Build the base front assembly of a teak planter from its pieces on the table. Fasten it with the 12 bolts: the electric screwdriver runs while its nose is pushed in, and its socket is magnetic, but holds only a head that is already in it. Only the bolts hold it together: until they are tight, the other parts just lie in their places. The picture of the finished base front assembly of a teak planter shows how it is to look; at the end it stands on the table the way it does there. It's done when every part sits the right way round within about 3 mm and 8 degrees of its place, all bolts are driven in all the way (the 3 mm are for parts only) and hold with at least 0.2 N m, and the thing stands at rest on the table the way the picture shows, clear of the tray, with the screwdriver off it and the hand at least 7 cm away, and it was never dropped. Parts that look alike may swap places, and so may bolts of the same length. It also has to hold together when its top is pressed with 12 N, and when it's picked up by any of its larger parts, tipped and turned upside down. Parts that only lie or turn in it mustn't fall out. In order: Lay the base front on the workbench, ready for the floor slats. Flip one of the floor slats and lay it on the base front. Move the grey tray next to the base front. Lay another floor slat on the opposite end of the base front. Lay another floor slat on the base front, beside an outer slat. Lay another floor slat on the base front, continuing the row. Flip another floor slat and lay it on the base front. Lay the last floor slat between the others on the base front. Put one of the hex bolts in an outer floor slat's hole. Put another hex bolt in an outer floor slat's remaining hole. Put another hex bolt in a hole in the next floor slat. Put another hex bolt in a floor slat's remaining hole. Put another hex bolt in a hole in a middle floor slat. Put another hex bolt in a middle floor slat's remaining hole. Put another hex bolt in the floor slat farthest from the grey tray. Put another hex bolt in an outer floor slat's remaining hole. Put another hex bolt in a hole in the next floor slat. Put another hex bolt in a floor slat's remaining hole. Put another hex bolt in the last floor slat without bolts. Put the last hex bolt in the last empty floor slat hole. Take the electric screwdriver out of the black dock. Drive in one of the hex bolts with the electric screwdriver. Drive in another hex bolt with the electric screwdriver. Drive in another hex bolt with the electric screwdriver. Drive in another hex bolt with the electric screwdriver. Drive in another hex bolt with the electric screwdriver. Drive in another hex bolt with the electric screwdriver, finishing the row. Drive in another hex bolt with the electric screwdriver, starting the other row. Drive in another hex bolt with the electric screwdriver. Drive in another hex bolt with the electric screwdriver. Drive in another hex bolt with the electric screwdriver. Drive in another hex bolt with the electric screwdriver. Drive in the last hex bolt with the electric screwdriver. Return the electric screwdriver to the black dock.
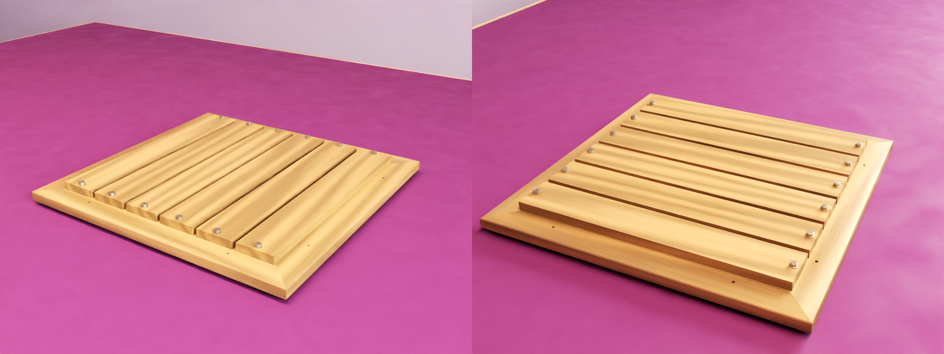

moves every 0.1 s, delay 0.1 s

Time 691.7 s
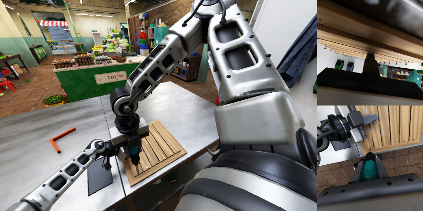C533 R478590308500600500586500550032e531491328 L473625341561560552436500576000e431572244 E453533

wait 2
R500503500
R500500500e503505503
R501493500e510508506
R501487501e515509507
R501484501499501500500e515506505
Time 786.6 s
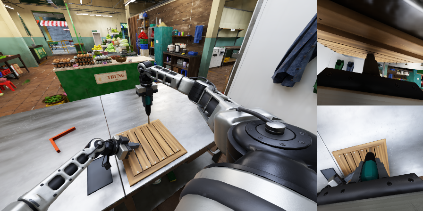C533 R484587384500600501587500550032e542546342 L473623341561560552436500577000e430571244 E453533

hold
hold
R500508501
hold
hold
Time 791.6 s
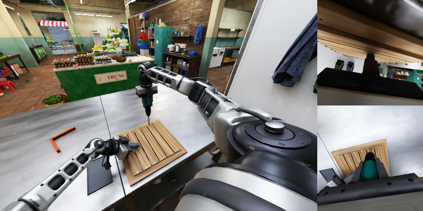C533 R484588384500600501587500550032e542546342 L473623341561560552436500577000e430571244 E453533

hold
hold
R500509500
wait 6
Re503495501
hold
hold
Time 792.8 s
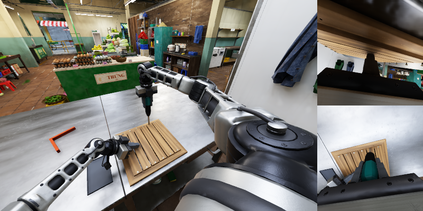C533 R484588384500600501587500550032e543544343 L473623341561560552436500577000e430571244 E453533

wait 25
R500508501
R500506501
R500501500
R500495500
R500490500
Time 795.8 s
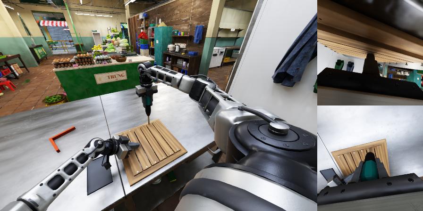C533 R484587383500600501587500550032e543543342 L473623341561560552436500577000e429571244 E453533

R499485500
R497484498
R493491496
R487496493
R481499490
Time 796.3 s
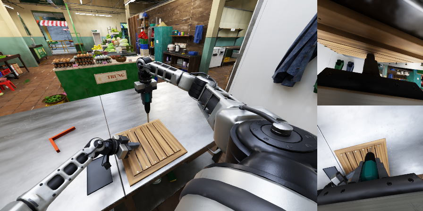C533 R482582382500600501587500550032e541542342 L473623341561560552436500577000e429571244 E453533

R481502490
R485504492
R491504495
R496503497
R499501499
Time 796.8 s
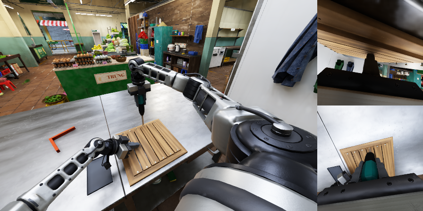C533 R475583378500600501587500550032e536543342 L473623341561560552436500577000e429571244 E453533

hold
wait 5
R500501500
R500504500
R500506500
R500507500
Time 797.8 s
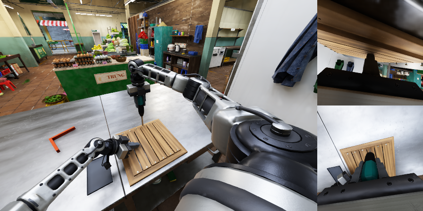C533 R475585378500600501587500550032e537543342 L473623341561560552436500577000e430571244 E453533

R499508500
hold
R499505500
R500506500
hold
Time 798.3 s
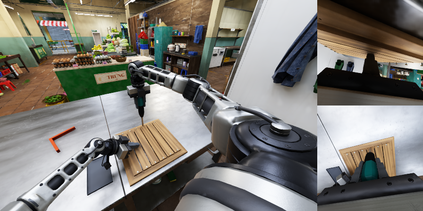C533 R475586378500600501587499550032e536544343 L473623341561560552436500577000e429571244 E453533

R500506501
hold
R499507500
hold
hold
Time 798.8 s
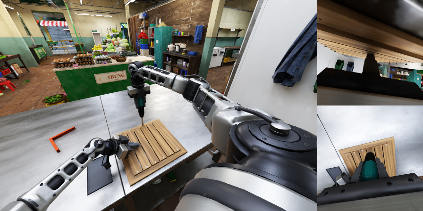C533 R475587378500600501587499550032e536544343 L473623341561560552436500577000e429571244 E453533

R500506501
R500507501
hold
hold
hold
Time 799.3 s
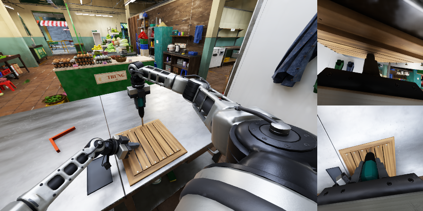C533 R475587378500600501587499550032e536544343 L473623341561560552436500577000e429571244 E453533

hold
R500507500
hold
hold
hold
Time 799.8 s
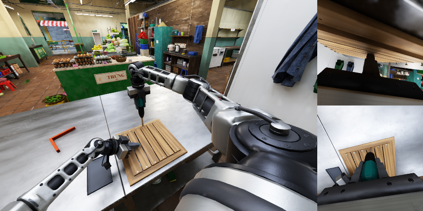C533 R475587378500600501587499550032e536544343 L473623341561560552436500577000e429571244 E453533

R500507501
hold
hold
hold
R500507500
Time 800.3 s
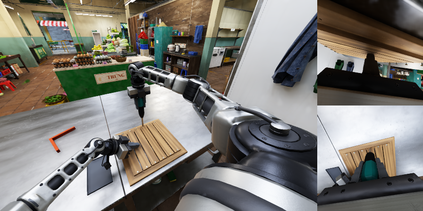C533 R475587378500600501587500550032e536544343 L473623341561560552436500577000e429571244 E453533

hold
hold
R500507501
hold
hold
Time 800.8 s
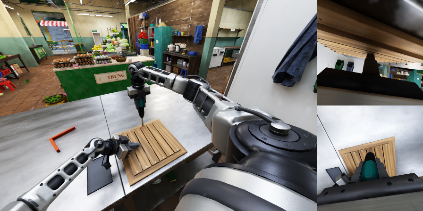C533 R475587378500600501587500550032e537544343 L473623341561560552436500577000e429571244 E453533

R499508500
hold
R500507500
R500507501
hold
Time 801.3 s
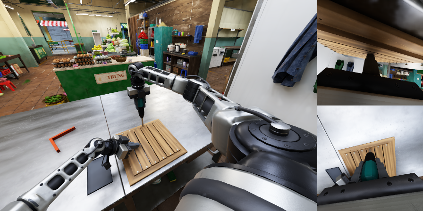C533 R475587378500600501587499550032e536544343 L473623341561560552436500577000e429571244 E453533

hold
hold
hold
hold
hold
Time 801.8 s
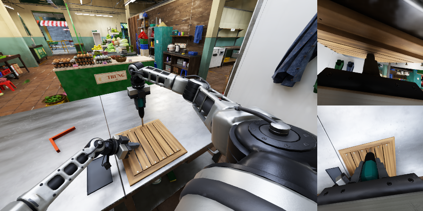C533 R475587378500600501587499550032e536544343 L473623341561560552436500577000e429571244 E453533

hold
R500507500
hold
hold
hold
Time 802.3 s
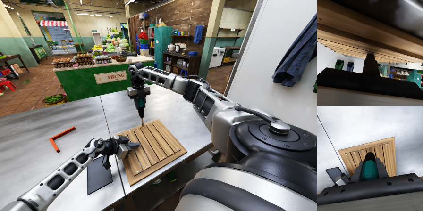C533 R475588378500600501587499550032e537544343 L473623341561560552436500577000e429571244 E453533

R500507501
hold
hold
R499508500
hold
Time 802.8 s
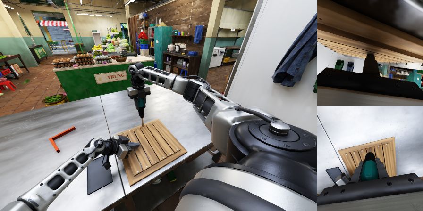C533 R475588378500600501587500550032e537544343 L473623341561560552436500577000e429571244 E453533

hold
hold
R500507501
hold
hold
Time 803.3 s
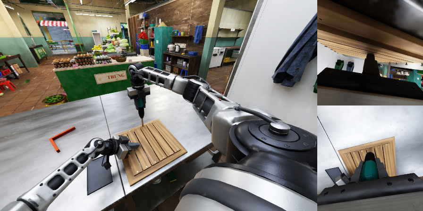C533 R475588378500600501587499550032e536544343 L473623341561560552436500577000e429571244 E453533

hold
hold
hold
R500508500
hold
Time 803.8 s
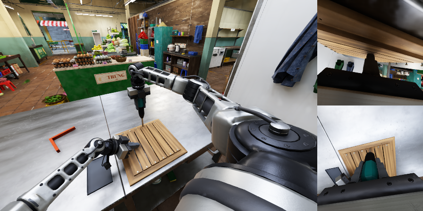C533 R475588378500600501587499550032e536544343 L473623341561560552436500577000e429571244 E453533

hold
hold
hold
hold
hold
R500507501
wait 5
Re502497500
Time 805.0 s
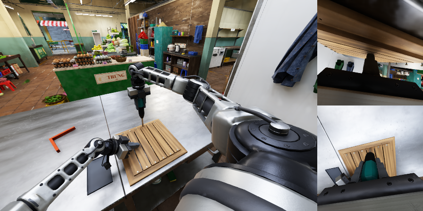C533 R475588378500600501587500550032e537544343 L473623341561560552436500577000e429571244 E453533

hold
hold
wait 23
R499505500
R499501500
R500494500
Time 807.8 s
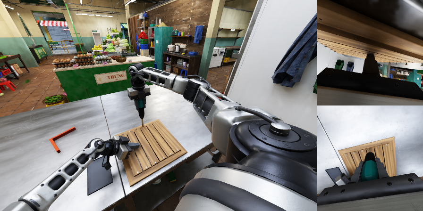C533 R475589378500600501587499550032e537544343 L473624341561560552436500577000e430571244 E453533

R500489500
R499485500
R497484499
R493490496
R488496494
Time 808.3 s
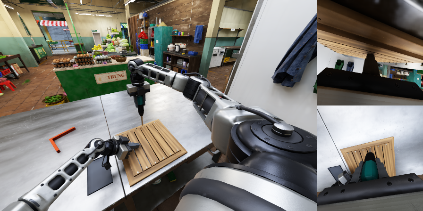C533 R474583377500600500587500550032e536542343 L473624341561560552436500577000e430571244 E453533

R483499490
R482501489
R485503491
R490504495
R495503498
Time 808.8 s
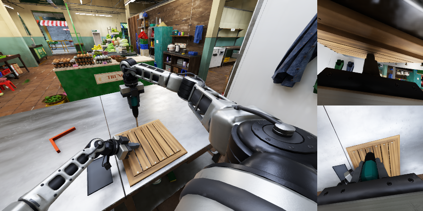C533 R466584373500600501587500550032e530542342 L473624341561560552436500577000e430571244 E453533

R498501499
hold
R500500500
hold
hold
